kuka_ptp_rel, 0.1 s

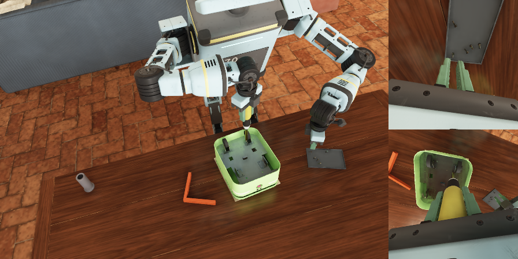R joints 128 27 -93 113 104 -88 55, 407 -70 1042, 0 0 -100, -50 87 1, 36. L joints 81 40 -73 103 65 -91 -59, 474 199 821, 0 0 -100, 89 -46 0, 14. Torso joints 439. Base. Camera 1095 -323 1862, -64 5 -77, 23 97 -13

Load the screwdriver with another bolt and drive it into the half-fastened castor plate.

R: GRIP(25.7)
